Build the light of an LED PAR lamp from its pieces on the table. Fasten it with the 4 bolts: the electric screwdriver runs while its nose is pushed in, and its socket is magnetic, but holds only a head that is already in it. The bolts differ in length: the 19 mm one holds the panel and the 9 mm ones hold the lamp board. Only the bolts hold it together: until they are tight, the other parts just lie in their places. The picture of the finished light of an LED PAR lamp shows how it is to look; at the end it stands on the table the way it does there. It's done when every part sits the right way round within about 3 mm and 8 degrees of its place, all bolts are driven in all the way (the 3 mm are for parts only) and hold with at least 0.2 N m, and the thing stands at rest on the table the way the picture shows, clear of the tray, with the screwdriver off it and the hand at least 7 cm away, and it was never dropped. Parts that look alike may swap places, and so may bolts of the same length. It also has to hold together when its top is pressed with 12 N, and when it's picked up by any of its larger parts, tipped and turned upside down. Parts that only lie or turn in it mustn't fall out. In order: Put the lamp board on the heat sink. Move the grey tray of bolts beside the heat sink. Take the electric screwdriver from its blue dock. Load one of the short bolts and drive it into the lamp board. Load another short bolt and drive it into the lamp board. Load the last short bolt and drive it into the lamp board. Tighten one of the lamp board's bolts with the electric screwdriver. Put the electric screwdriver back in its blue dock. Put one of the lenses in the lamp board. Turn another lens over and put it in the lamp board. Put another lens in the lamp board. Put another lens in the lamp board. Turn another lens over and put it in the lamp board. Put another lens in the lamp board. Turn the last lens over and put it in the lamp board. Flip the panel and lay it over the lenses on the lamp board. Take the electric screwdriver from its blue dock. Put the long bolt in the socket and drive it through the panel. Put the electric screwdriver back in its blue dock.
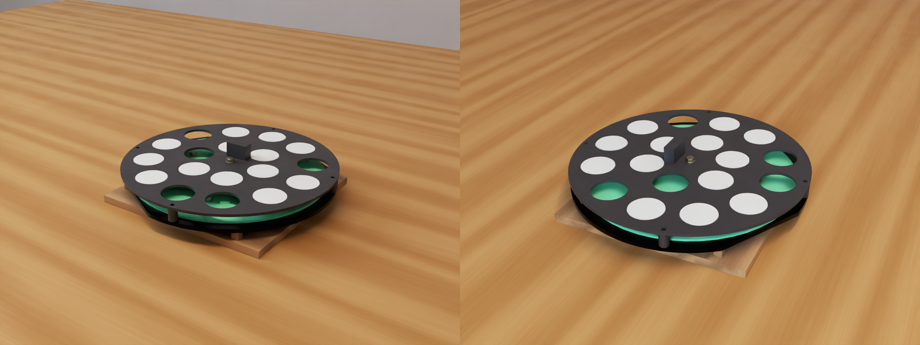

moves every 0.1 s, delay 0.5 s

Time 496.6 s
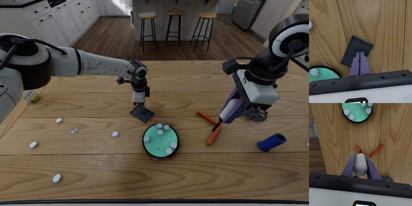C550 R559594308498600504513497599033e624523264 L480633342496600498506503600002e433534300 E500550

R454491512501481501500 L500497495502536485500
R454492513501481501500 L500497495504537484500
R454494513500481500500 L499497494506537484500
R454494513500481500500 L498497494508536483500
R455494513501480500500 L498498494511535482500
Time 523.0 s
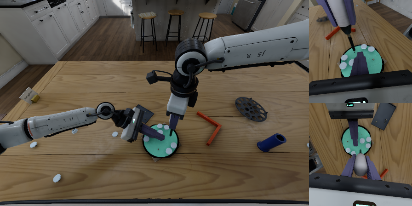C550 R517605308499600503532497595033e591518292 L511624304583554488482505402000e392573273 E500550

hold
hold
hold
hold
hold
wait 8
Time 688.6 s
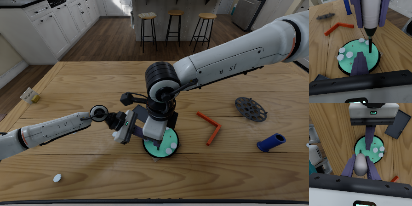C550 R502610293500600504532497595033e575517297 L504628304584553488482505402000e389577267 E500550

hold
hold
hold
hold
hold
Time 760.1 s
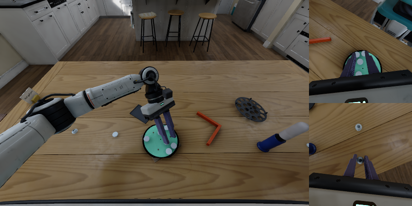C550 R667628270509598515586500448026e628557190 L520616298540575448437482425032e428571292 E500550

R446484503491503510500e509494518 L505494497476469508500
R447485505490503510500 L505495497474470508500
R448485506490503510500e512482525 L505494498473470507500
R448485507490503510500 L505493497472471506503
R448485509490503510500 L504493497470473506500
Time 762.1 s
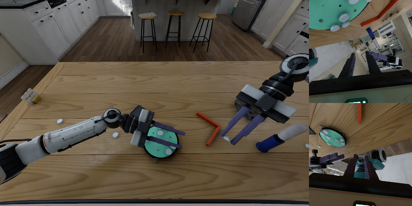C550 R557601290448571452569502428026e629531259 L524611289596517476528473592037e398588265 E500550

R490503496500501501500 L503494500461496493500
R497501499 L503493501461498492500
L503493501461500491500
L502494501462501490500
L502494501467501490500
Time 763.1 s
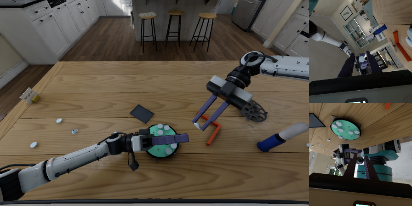C550 R538598297441560446567499426026e619531274 L527597285596472499526589539041e401598251 E500550

hold
L500500500
hold
hold
hold
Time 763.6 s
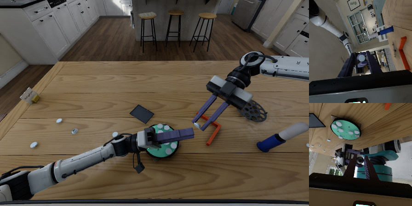C550 R538598297441560446567499426026e619531274 L531593288595469502530592527041e405600252 E500550

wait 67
L501500501500501500503
L505498504499501501500
L510495507498501502497
L511494508498501502497
L510496508
L506498505500500500500
L502499502500500500497
L500500500500500500497
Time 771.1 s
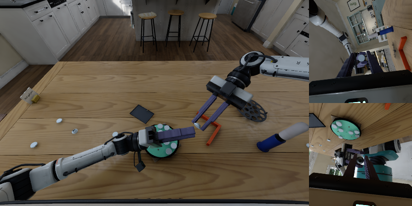C550 R538598297441560446567499426026e619531274 L533592289595470501529592525044e406599255 E500550

L499500500
hold
L500500500500500500497
L500500500500500500497
hold
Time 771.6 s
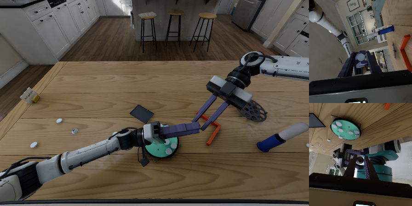C550 R538598297441560446567499426026e619531274 L536591291596471500528593524041e408599258 E500550

L500500500500500500497
L500500500500500500497
hold
L500500500500500500497
hold
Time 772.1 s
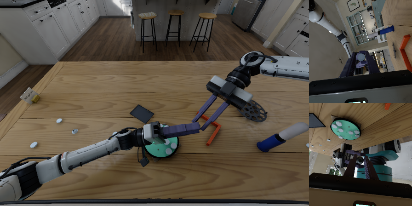C550 R538598297441560446567499426026e619531274 L536591291596471500528593524032e408599258 E500550

L500500500500500500497
hold
L500500500500500500497
L500499500501500500497
hold
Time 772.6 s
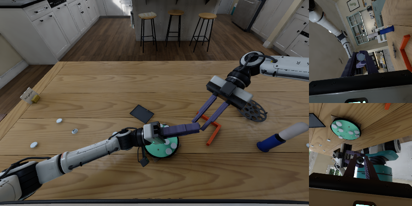C550 R538598297441560446567499426026e619531274 L536591291596471500528593524029e408599258 E500550

hold
L500500500500500500497
hold
L500500500500500500497
hold
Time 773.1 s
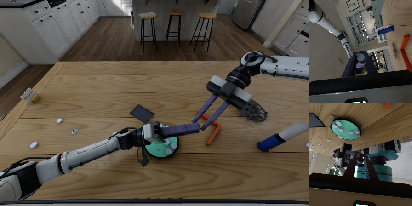C550 R538598297441560446567499426026e619531274 L536591291596471500528593525029e408599258 E500550

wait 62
R500500500500500500516
hold
hold
hold
L500500500
hold
R503497503
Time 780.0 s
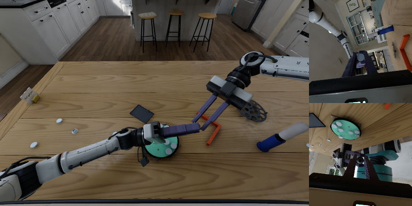C550 R538598297441560446567499426030e619531274 L536591291596471500528593525026e408599258 E500550

R509491508
R512485506 L497500498501499500500
R511479493 L491501496504498501500
R508479478 L488498498513497504500
R504486465 L491491507525495508500
R501495458 L494486514534494511500
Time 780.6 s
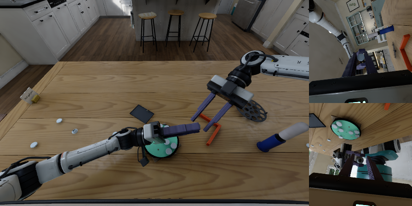C550 R540597298441560446567499425042e619531274 L536591291596471500528593525026e408599258 E500550

R501503456 L495486517537494512500
R501508461 L495488515538495512500
R500511470e509503482 L495491513539497512500
R500510481 L495493511538499512500
R500505492 L495495510538500512500
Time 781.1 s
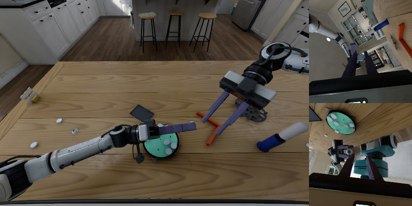C550 R543589285441560446567499425042e627529262 L532589293598482500515581557026e401593260 E500550

L495497509538501512500
R500500501 L494499508538503512500e492475516
L493502506538505513500
L494504504538506513500
L494505503538508512500
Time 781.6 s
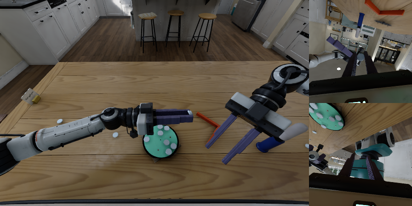C550 R543594271441560446567499425042e632532252 L529589301600505500499522598026e396580271 E500550

L493507502537510512500
L493508501536511512500e499486505
L493508501536512512500
L492509500536514512500
L492511500535516512500
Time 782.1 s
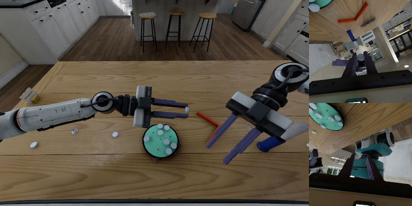C550 R543593271441560446567499426042e632532252 L525590307596527503512451586026e392565278 E500550

L492512500534517512500
L492513499533518511500
L492514497533520511500
L491517495532521512500
L491520493531522512500
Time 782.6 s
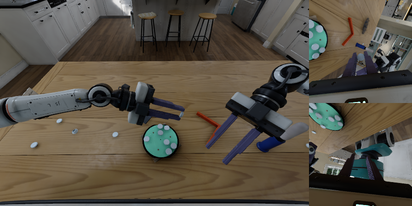C550 R543593271441560446567499426042e632532252 L520594311589546505543415530026e392558280 E500550

L491522491530524511500e502493504
L490522491529525511500
L490523491529526511500
L491525489528528511500
L490531486526529511500
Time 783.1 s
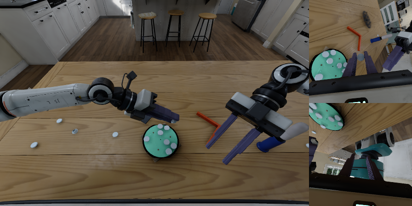C550 R543593271441560446567499426042e632532252 L516600311579561506558430458026e393555282 E500550

L490533485524529511500e507498506
L490532484522528510500
L492528487517522508500
L495525492509512505500
L497518496
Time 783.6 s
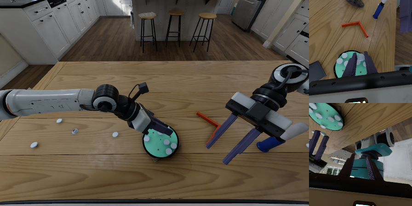C550 R543593271441560446567499426042e632532252 L513611305568573505531478407026e395553285 E500550

L499508499
L500502500500500500500
hold
hold
hold
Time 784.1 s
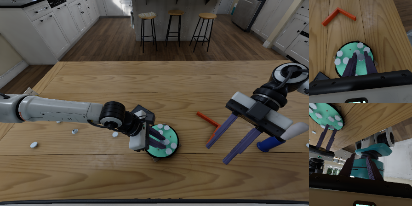C550 R543593271441560446567499426042e632532252 L511625298560580504500505400026e398555286 E500550

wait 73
L499502500
L499504500
L500505501
L501504501
L500503500
L500503500
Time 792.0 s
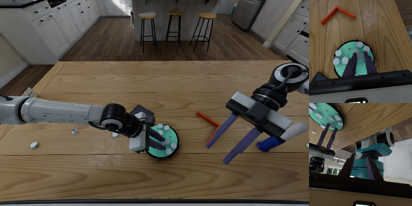C550 R543593271441560446567499426042e632532252 L511625298560580504500505400026e398556286 E500550

L500503501
L500502501
L500502500
L500502500
L500502500
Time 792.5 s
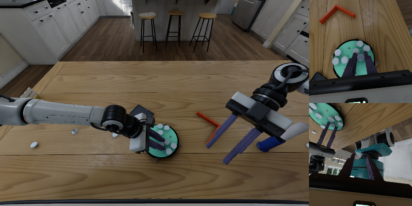C550 R543593271441560446567499426042e632532252 L511627298560580504500505400026e399557286 E500550

L499502500
L499503500
L499504500
L500500500
hold
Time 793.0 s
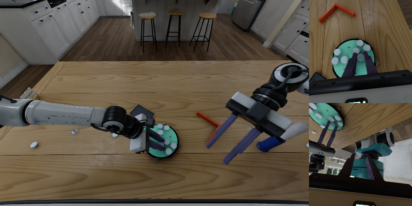C550 R543593271441560446567499426042e632532252 L511629299560580504500505400026e399557286 E500550

L500500500
hold
hold
hold
hold
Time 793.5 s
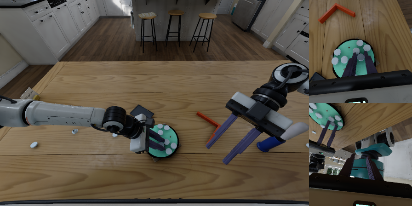C550 R543593271441560446567499426042e632532252 L511629298560580504500505400026e399558286 E500550

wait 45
L499500499
hold
L500501500
hold
hold
hold
hold
hold
hold
hold
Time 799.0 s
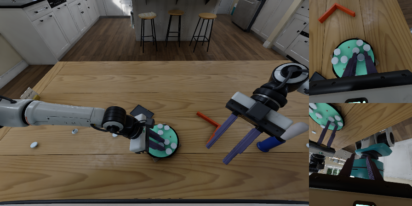C550 R543593271441560446567499426042e632532252 L511629298560580504500505400026e399557286 E500550

hold
hold
hold
hold
hold
hold
hold
hold
hold
hold
hold
hold
hold
hold
hold
hold
hold
hold
hold
hold
hold
hold
hold
hold
hold
hold
hold
L500501500500500500506
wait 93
L500497500
L499489500
L497480501
L490474503500498500500
L479475505500496501505
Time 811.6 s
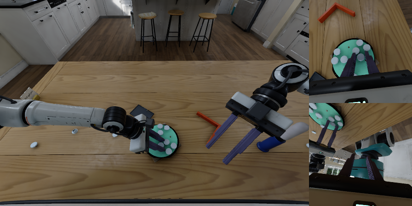C550 R543593271441560446567499426042e632532252 L511629298560580504500505400032e399558286 E500550

L465486509500494501500
L455498512499492501500e467488473
L451502514499491501500
L450502514499491502500
L450502513499491502500
